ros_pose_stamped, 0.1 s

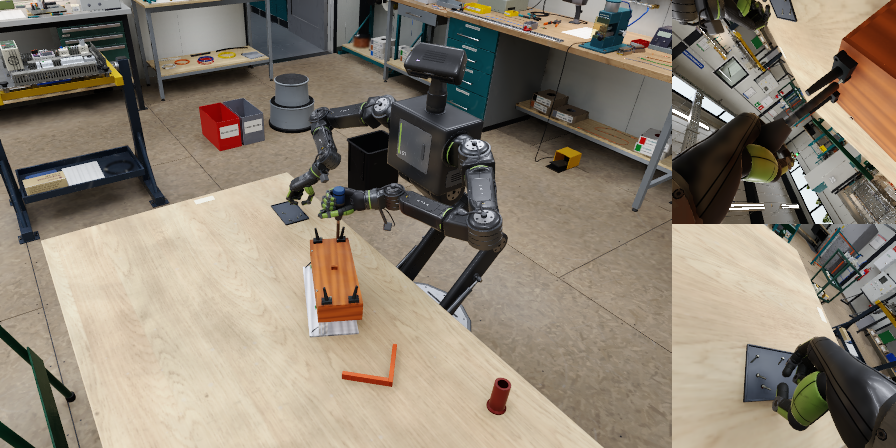R 387 -277 44, 3 -2 -100, 85 -52 4, 2, tips 18 35 106, 18 59 108, 6 43 74, -10 40 66, -21 39 59. L 506 81 242, 99 1 -13, 1 99 15, 0, tips 16 -43 124, 17 -53 123, 6 -42 79, -10 -38 75, -23 -37 73. Base. Camera 1193 1204 1103, -45 -69 -56, -84 54 2
right_pose: {position: {x: 0.3869, y: -0.2773, z: 0.0439}, orientation: {x: 0.872, y: 0.488, z: 0.007, w: 0.017}}
right_gripper: {position: 0.0017}
right_thumb: {thumb_x: 0.0177, thumb_y: 0.0346, thumb_z: 0.1062}
right_index: {index_x: 0.0184, index_y: 0.0594, index_z: 0.1076}
right_middle: {middle_x: 0.0061, middle_y: 0.0432, middle_z: 0.0741}
right_ring: {ring_x: -0.0100, ring_y: 0.0402, ring_z: 0.0661}
right_little: {little_x: -0.0212, little_y: 0.0393, little_z: 0.0593}
left_pose: {position: {x: 0.5061, y: 0.0808, z: 0.2419}, orientation: {x: 0.052, y: 0.749, z: 0.053, w: 0.659}}
left_gripper: {position: 0.0000}
left_thumb: {thumb_x: 0.0156, thumb_y: -0.0430, thumb_z: 0.1238}
left_index: {index_x: 0.0169, index_y: -0.0528, index_z: 0.1232}
left_middle: {middle_x: 0.0059, middle_y: -0.0424, middle_z: 0.0787}
left_ring: {ring_x: -0.0097, ring_y: -0.0383, ring_z: 0.0753}
left_little: {little_x: -0.0227, little_y: -0.0365, little_z: 0.0727}
base: {forward: 0.0000, left: 0.0000, turn_left: 0.000}

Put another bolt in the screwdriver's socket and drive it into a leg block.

right_pose: {position: {x: 0.3871, y: -0.2772, z: 0.0438}, orientation: {x: 0.872, y: 0.488, z: 0.007, w: 0.017}}
right_gripper: {position: 0.0016}
right_thumb: {thumb_x: 0.0178, thumb_y: 0.0347, thumb_z: 0.1062}
right_index: {index_x: 0.0184, index_y: 0.0588, index_z: 0.1074}
right_middle: {middle_x: 0.0061, middle_y: 0.0433, middle_z: 0.0743}
right_ring: {ring_x: -0.0101, ring_y: 0.0402, ring_z: 0.0657}
right_little: {little_x: -0.0211, little_y: 0.0393, little_z: 0.0594}
left_pose: {position: {x: 0.5063, y: 0.0811, z: 0.2373}, orientation: {x: 0.051, y: 0.752, z: 0.053, w: 0.655}}
left_thumb: {thumb_x: 0.0167, thumb_y: -0.0559, thumb_z: 0.1189}
left_index: {index_x: 0.0188, index_y: -0.0409, index_z: 0.1178}
left_middle: {middle_x: 0.0059, middle_y: -0.0433, middle_z: 0.0739}
left_ring: {ring_x: -0.0097, ring_y: -0.0405, ring_z: 0.0658}
left_little: {little_x: -0.0207, little_y: -0.0388, little_z: 0.0596}
base: {forward: 0.0000, left: 0.0001, turn_left: 0.000}
